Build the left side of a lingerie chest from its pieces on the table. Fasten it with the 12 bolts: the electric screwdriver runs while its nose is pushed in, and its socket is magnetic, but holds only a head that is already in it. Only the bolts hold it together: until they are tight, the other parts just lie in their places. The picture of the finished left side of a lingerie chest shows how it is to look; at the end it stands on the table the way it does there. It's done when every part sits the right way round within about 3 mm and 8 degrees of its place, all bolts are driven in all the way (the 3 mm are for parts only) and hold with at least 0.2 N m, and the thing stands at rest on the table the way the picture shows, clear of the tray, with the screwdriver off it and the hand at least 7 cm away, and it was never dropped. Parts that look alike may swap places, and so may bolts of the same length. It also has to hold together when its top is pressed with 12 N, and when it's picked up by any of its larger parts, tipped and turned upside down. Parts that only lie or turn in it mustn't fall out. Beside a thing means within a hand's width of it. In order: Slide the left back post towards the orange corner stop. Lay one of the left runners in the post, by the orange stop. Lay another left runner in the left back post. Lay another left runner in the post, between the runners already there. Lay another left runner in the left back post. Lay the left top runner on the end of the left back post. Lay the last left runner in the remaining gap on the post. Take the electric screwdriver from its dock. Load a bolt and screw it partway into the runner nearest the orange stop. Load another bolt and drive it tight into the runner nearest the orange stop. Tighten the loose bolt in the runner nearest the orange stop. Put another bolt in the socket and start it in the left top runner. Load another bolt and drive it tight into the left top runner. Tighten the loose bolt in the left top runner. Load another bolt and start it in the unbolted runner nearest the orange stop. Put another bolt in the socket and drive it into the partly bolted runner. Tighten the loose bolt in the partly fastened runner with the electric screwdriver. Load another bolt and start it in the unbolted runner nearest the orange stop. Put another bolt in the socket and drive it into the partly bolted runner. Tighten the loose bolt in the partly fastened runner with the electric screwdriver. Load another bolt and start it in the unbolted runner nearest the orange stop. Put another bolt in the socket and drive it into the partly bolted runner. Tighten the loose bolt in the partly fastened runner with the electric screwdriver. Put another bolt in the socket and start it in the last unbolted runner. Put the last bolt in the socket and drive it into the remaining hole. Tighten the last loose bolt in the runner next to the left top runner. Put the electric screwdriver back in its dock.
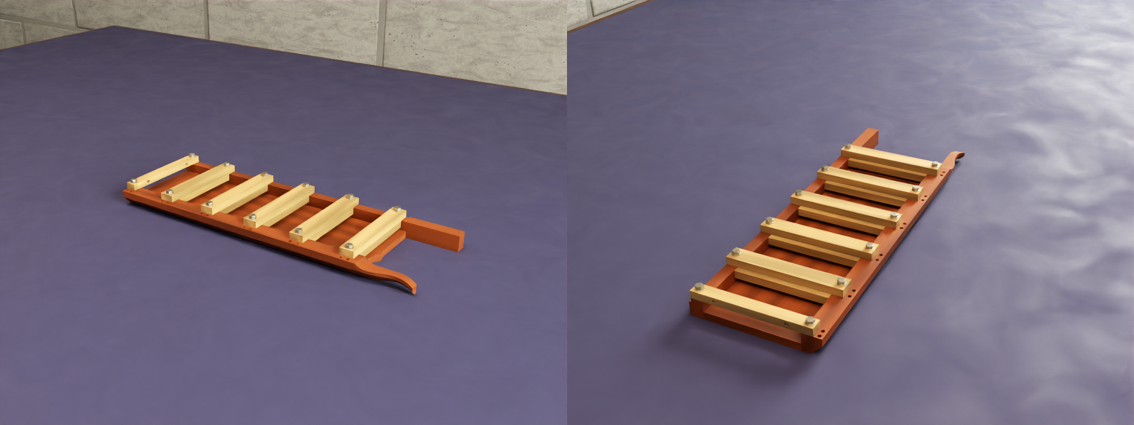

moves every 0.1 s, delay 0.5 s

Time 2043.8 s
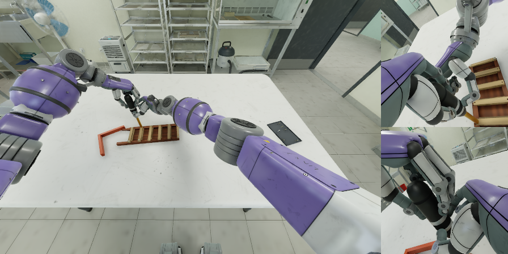C550 R433604361415548479476499597015t519526607i518565607m506545563r490543556e527564294 L434592362503600502413504452022t515476624i524439625m506439625r490457556e404560280 E500550

R500506500 L500501500
R500504500 L500499500
R500502501t501519492i503480489 L500497499t501477493
R500501501i503479487 L501496499t498477494i498510497m499509496
R499501501i503480489 L501497499
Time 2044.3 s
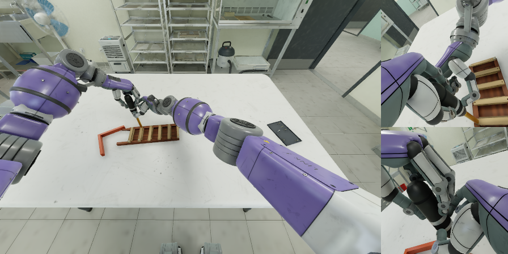C550 R432604361415548479476500597015t519526607i518565607m506545563r490543556e527564294 L434592362503600502413504452022t515476624i524439625m506439625r490457556e404560280 E500550

R499502500t500520490
hold
Lt502477493
hold
Lt501477493
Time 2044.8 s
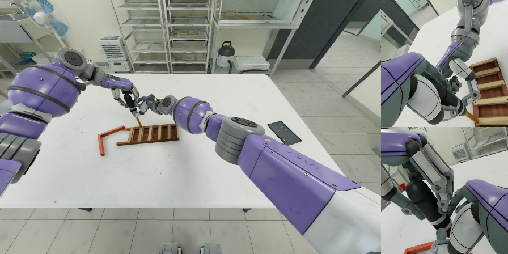C550 R433603361415548479476500597014t520526607i520565608m506545563r490543556e528563294 L434591361503600502413504452022t518476624i524438625m506440625r490457556e404559280 E500550

hold
hold
hold
Lt500477493
hold
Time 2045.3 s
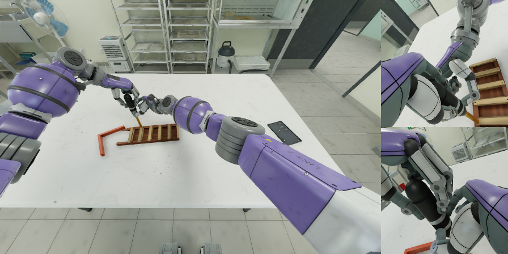C550 R433603361415548479476500597014t520526607i520565608m506545563r490543556e528563294 L434591361503600502413504452022t517476625i523438625m505440625r490457556e404559280 E500550

hold
hold
hold
hold
Lt500477493
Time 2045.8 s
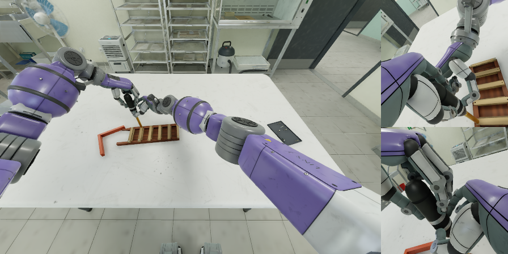C550 R433603361415548479476500597014t520526607i520565608m506545563r490543556e528563294 L434591361503600502413504452022t516476625i523438625m505440625r490457556e404559280 E500550

hold
hold
Lt499477493
hold
Rt498520490
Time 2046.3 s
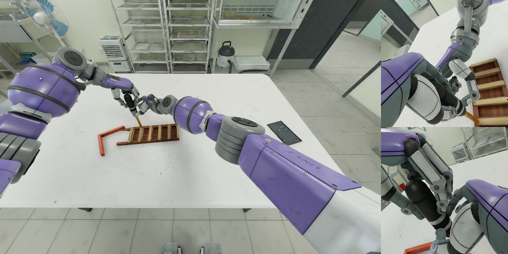C550 R433603361415548479476500597014t520526607i520565608m506545563r490543556e528563294 L434591361503600502413504452022t516476625i523438625m505440625r490457556e404559280 E500550

hold
hold
hold
hold
hold
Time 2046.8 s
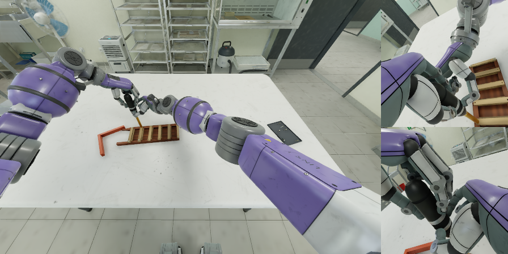C550 R433603361415548479476500597014t521526607i520565608m506545563r490543556e528563294 L434591361503600502413504452022t516476625i523438625m505440625r490457556e404559280 E500550

Lt499477493
hold
hold
hold
Lt498477493
